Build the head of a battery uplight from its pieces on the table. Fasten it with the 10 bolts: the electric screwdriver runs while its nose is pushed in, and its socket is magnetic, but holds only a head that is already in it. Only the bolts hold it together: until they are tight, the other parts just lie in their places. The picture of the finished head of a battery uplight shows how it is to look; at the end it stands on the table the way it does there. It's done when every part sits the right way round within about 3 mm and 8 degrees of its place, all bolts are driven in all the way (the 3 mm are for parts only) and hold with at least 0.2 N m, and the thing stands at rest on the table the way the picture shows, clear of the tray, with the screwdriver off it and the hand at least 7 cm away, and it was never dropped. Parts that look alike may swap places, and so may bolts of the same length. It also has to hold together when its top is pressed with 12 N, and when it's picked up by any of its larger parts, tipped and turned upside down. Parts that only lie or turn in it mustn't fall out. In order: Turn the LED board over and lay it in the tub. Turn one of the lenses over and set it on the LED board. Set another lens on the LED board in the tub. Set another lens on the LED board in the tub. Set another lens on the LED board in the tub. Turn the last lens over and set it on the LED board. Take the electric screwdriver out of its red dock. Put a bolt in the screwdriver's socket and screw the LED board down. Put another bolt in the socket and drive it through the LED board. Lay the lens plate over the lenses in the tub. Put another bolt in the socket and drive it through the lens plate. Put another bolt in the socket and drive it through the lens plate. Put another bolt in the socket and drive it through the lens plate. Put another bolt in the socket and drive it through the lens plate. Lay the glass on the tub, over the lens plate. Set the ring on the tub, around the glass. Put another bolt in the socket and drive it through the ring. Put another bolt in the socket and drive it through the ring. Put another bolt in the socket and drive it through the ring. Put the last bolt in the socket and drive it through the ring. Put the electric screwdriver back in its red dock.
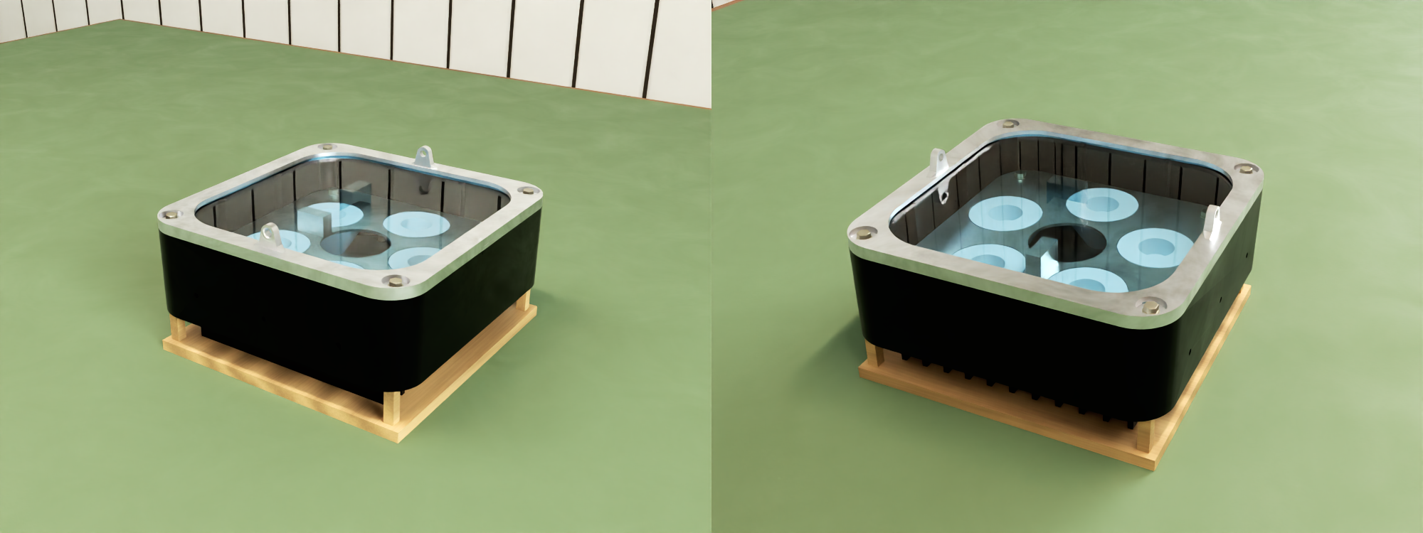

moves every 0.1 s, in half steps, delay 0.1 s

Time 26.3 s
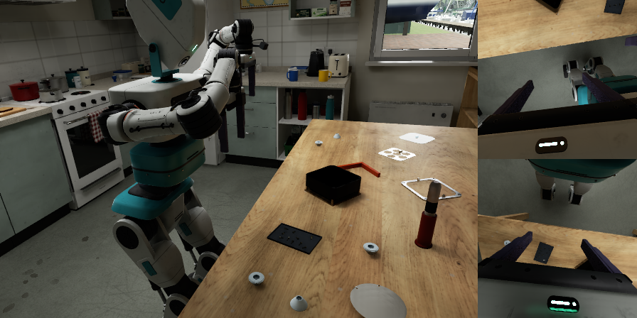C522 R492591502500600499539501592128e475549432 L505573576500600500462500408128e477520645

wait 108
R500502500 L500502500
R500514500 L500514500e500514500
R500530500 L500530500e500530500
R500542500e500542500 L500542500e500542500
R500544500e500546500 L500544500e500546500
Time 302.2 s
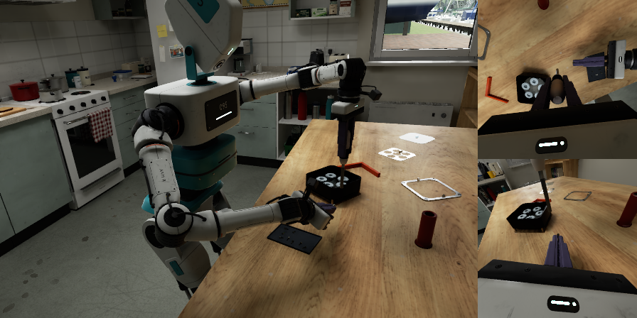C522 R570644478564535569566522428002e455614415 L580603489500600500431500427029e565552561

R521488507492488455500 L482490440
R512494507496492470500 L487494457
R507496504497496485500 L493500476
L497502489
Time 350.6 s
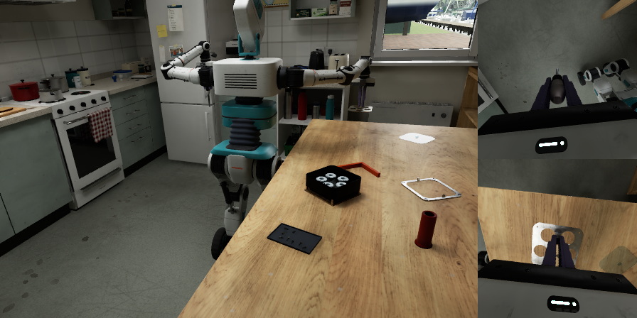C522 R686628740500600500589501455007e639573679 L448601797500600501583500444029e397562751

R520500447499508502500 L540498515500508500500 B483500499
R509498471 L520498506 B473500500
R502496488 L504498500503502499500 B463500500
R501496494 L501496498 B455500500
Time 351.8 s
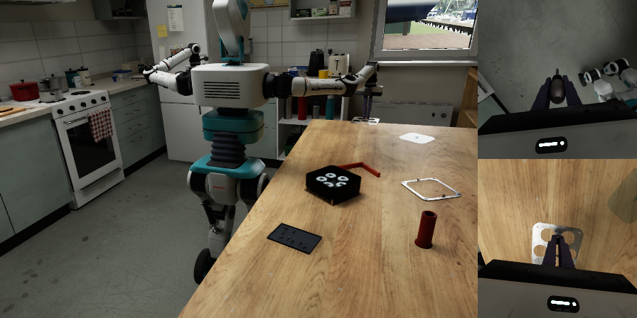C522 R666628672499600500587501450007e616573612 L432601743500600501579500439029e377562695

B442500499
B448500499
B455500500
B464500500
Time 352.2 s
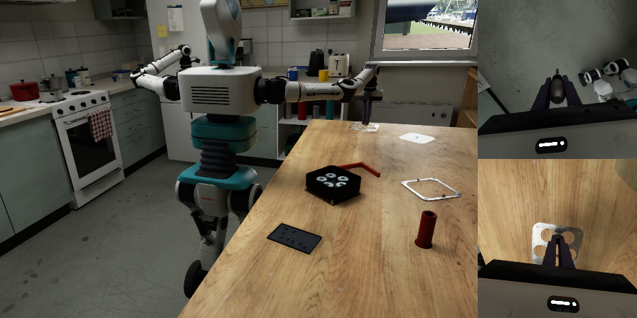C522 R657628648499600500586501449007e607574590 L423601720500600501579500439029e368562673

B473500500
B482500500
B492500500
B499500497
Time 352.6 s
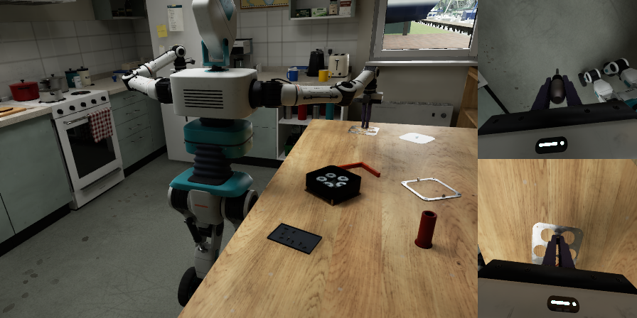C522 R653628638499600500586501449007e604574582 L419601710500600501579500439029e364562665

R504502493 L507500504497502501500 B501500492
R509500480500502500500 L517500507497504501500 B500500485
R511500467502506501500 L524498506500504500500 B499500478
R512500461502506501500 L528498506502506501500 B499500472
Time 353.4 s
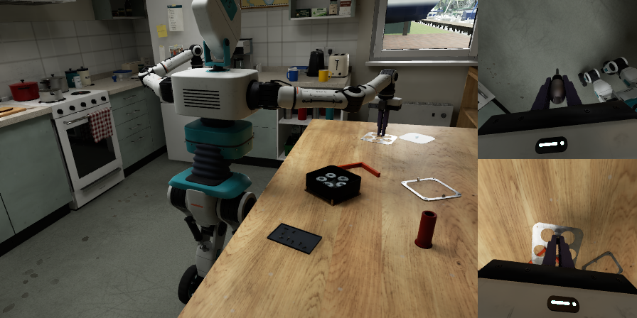C522 R662629599499600501574501433007e604574549 L448601718500600500565500424029e388560686

R504500463500506500500 L526498503500506500500 B500500443
R502500467 L524498502500504500500 B500500438
R498500470500504500500 L523498499502504501500 B500500433
R498500470500504500500 L522498498502504501500 B500500429
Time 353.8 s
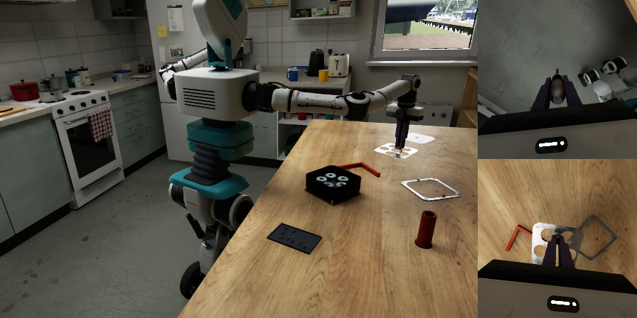C522 R663629557499600501558501418007e595573518 L480601719500600500547500412029e416560700

R497500471500504500500 L520498497501504498500 B500500426
R496500478499504502500 L515498497 B500500423
R493498483 L512498495500502500500 B500500421
R494498486500502500500 L512498495500504500500 B500500419
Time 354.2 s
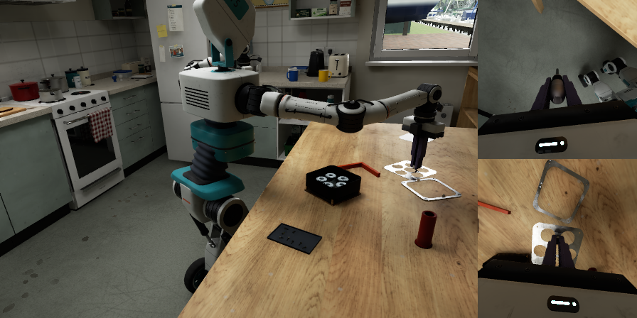C522 R652629507499600501535501406007e576573487 L517601711501600500523500403029e450560709

R495500488 L509498496 B500500418
R494500490500502500500 L506498497 B500500417
R495500493 L504498497 B500500417
B500500418
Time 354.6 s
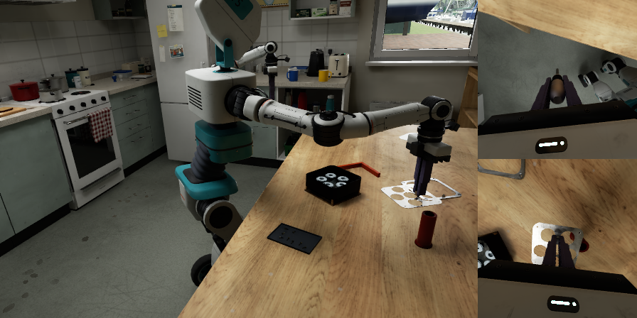C522 R627629461500600501508501400007e549573462 L551601693500600500496500400029e486560709

R500498500 B500500419
R501498503 L497498501 B500500420
R504500505 L496498503 B500500422
R506500506 L494498506 B500500424
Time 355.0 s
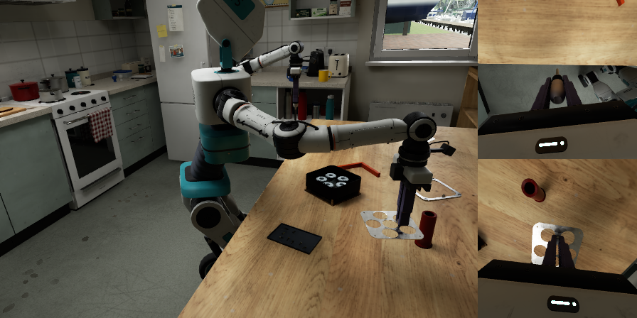C522 R594628425500600501483501401007e519573446 L578601669500600500471500404029e518560701

R510500507500498500500 L493500508500498500500 B500500428
R513500509500496500500 L493500510500496500500 B500500432
R518498512 L491498513 B500500436
R520498513500498500500 L491498516500496500500 B500500440
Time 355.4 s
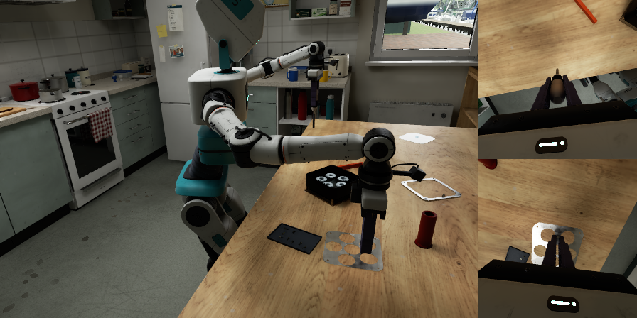C522 R561629403500600501464501407007e494573439 L595601645500600500452500412029e542560689

R523500512500496500500 L491498518500496500500 B500500445
R526500512500494500500 L490498519500496500500 B500500450
R527500512 L489498521500496500500 B500500456
R529498513499496502500 L489500524500494500500 B500500462
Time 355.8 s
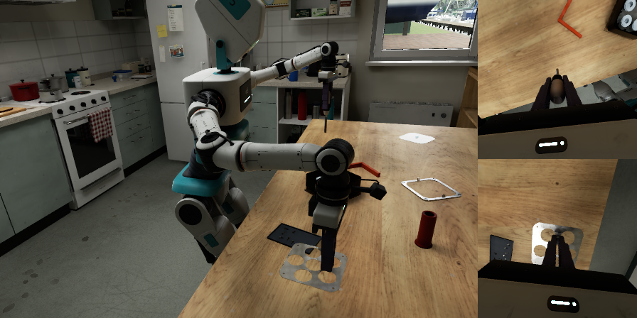C522 R538629392500600501452501412007e477574437 L603601628500600500441500419029e557560679

R535498515500494500500 L491500525500494500500 B500500469
R536498513500494500500 L490498527500496500500 B500500475
R536500513500494500500 L489498528500494500500 B500500482
R536500513498494499500 L490498527500494500500 B500500489
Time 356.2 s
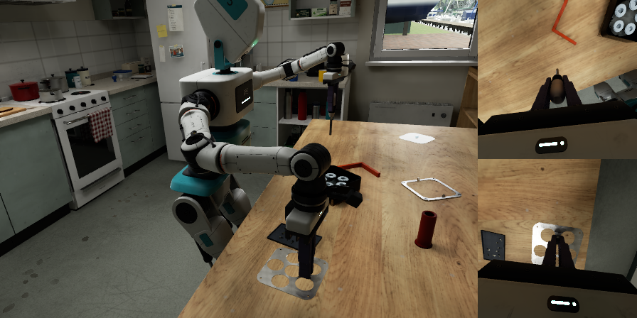C522 R529629389500600501448501415007e473574438 L606601621500600500437500422029e561561676

R538500514497494501500 L489498528500494500500 B500500495
R536500513500494500500 L490498527500494500500
R528500511500496500500 L491498520
R518498505500498500500 L495498513500498500500
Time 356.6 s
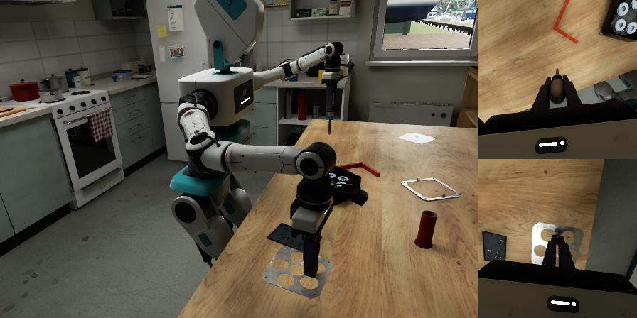C522 R534629391500600501450501413007e478574439 L604601625501600500439500420029e559561680

R510500503 L498498508500498500500
R504500502
hold
hold
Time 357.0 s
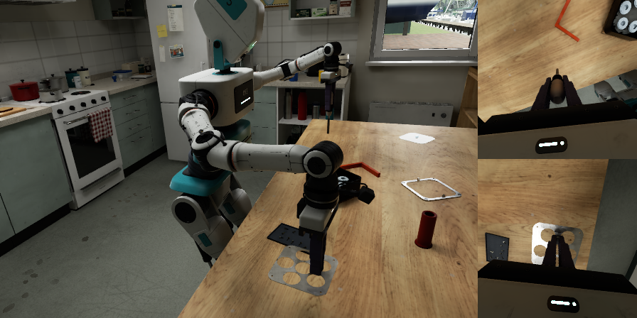C522 R536629392500600501451501413007e479573439 L604601627501600500440500420029e558562680

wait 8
R503500504500498500500
R504500514500492500500
R506500531500486500500
R512500550500476500500
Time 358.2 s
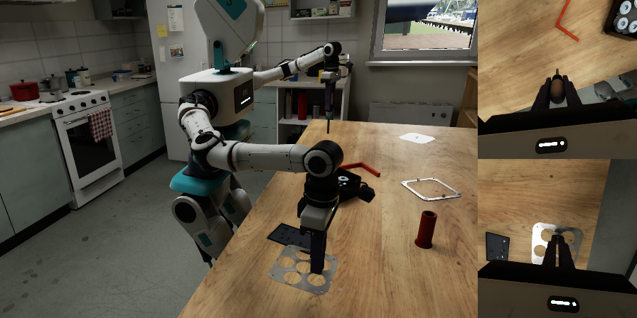C522 R537629394500600501454501411007e477574439 L604601627501600500440500420029e558562680

R519500567502466501500
R524500581502458501500
R529498590502454501500
R529498598503452499500
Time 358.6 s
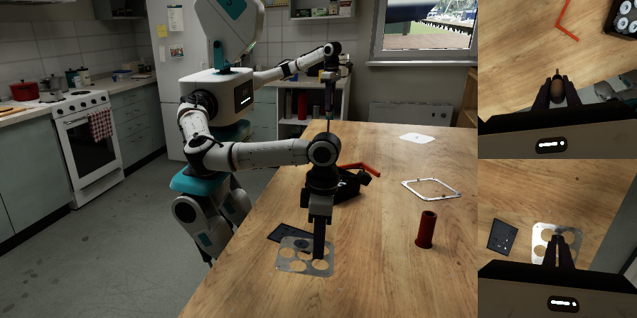C522 R542629409500600500480500402007e474576438 L604601627500600500440500420029e558562680

R528500599503452499500
R527502597502452501500
R529502598502452501500
R530502600502452501500
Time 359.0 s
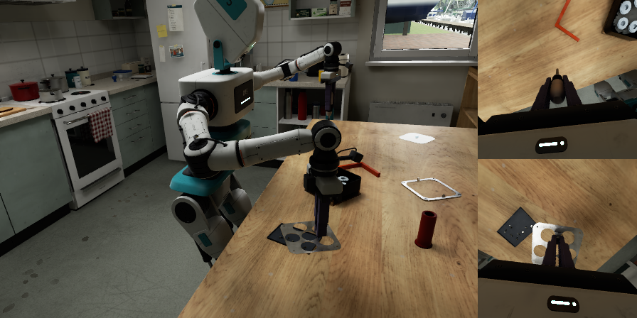C522 R548629431499600500517500401007e476578439 L604601627501600500440500420029e558562680

R530502600502452501500
R531502598502452501500
R532502597503452499500
R530502596501454498500
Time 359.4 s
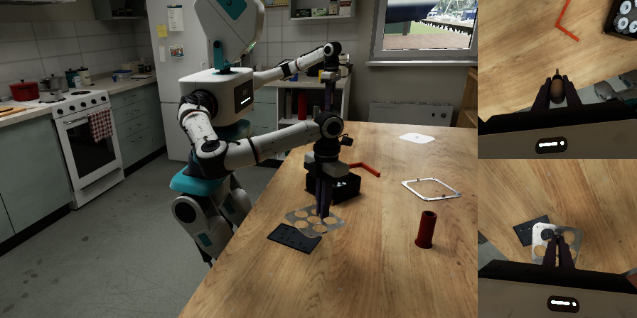C522 R555629453499600501552501414007e484581442 L604601627501600500440500420029e558562680

R529500598500454500500e547492518
R529500598500452500500
R529502598502452501500
R529506598502452501500
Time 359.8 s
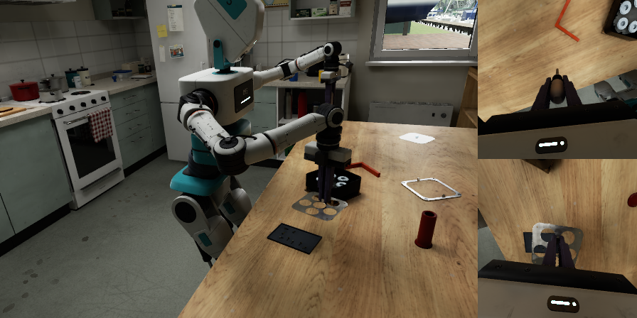C522 R562630475499600500579501439007e496580448 L604601627501600500440500420029e558561680

R528504595503452499500e557490533
R528500595501452498500e554476534
R530498596501454498500
R529500598500454500500
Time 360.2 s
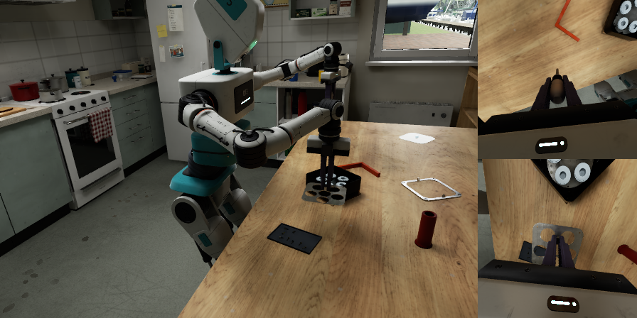C522 R569630496499600500596501472007e509577456 L604601627501600500440500420029e558561680

R527500597500452500500
R528496595501452498500
R528496595503452499500
R528500595500452500500
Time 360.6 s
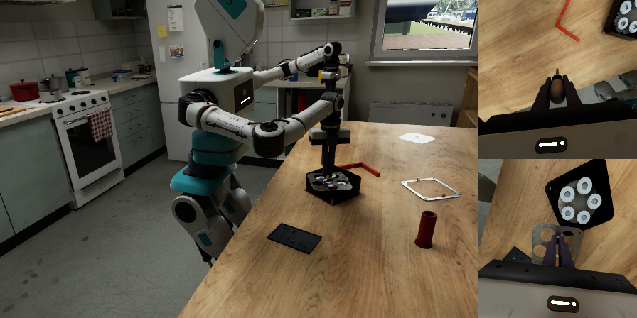C522 R575630518499600500600501508007e521576470 L604601627501600500440500420029e558561680

R528502592500454500500
R527506585501458498500
R525512572501464498500
R518518555501474498500
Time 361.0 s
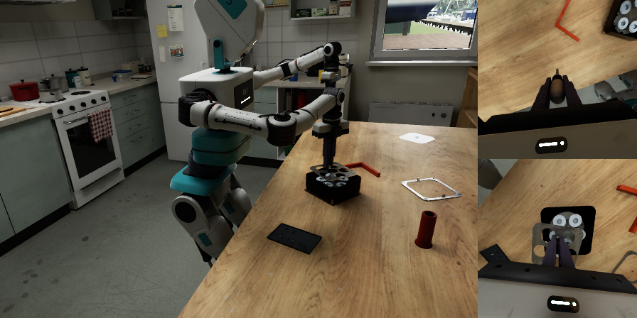C522 R581631538498600499591502541007e530575486 L604601627501600500440500420029e558561680

R509526534501484498500
R503534515501492498500
R500538504
R500536500
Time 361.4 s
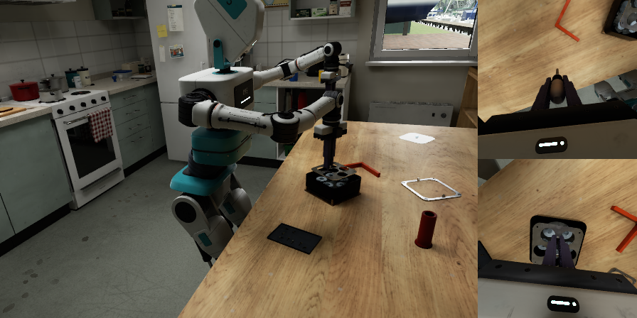C522 R583638544499600499586502551007e531578490 L604601627501600500440500420029e558561680

R501530498
R501522498
R499512497
R499504497
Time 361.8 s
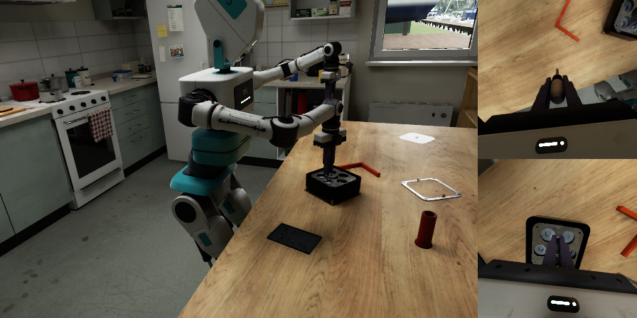C522 R583644544499600499586501551007e531581489 L604601627501600500440500420029e558561680

hold
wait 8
R500500500
R499504502500498500500
R497510501
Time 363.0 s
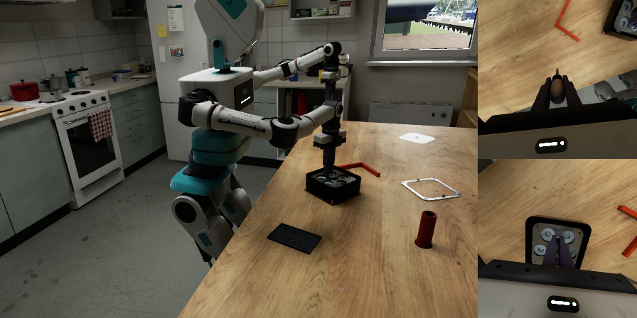C522 R583644544499600499586501551007e531581489 L604601627501600500440500420029e558561680

R498508499
R501504498
R502502501
R500502504
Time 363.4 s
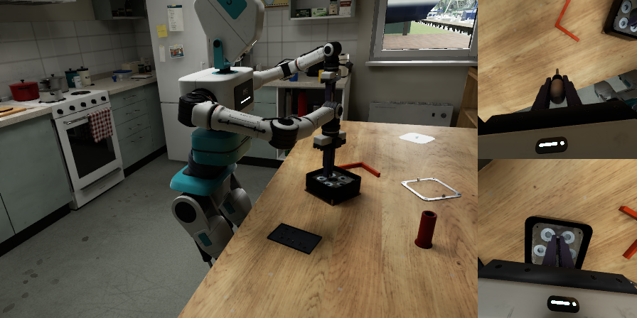C522 R583646544499600499586501551007e530581489 L604601627501600500440500420029e558561680

R499500502
R496500498
R497500496
R499498497
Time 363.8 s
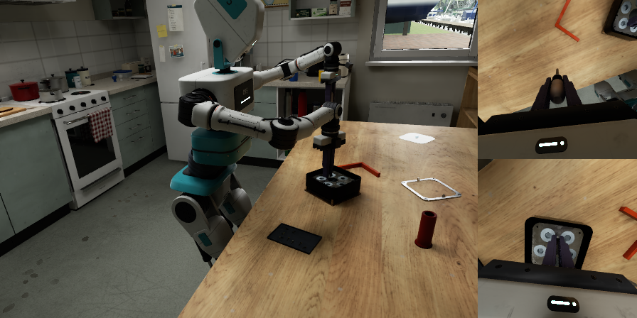C522 R583646544499600499586501551007e530582489 L604601627501600500440500420029e558561680

R503498499
R504500500
hold
R499500502
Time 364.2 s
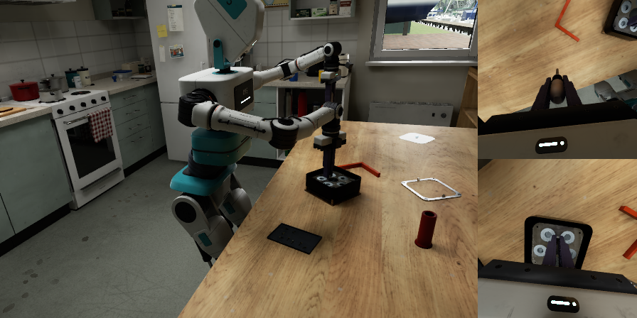C522 R583646544499600499586501551007e530581490 L604601627501600500440500420029e558561680

R496500503
hold
R499500497
hold
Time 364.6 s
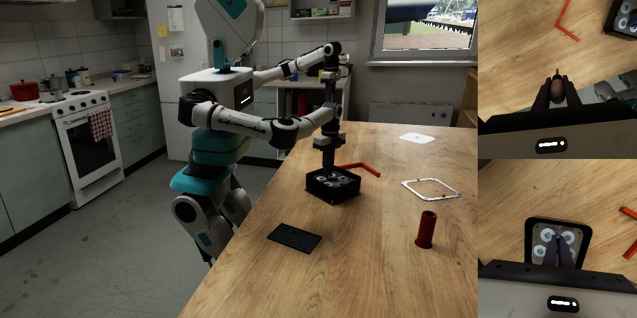C522 R583646544499600499586501551007e530581489 L604601627501600500440500420029e558561680

R501500498
hold
R501500503
hold
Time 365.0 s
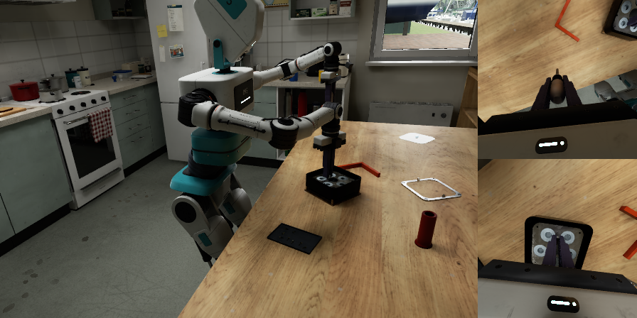C522 R583646544499600499586501551007e530581490 L604601627501600500440500420029e558561680

R499500502
R497500501
hold
R499502497
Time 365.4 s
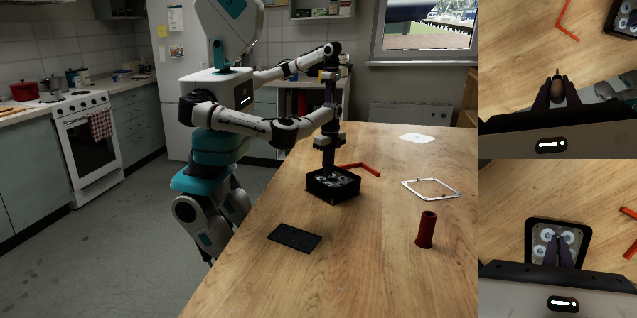C522 R583646544499600499586501551007e530581489 L604601627501600500440500420029e558561680

hold
hold
R499500502
hold
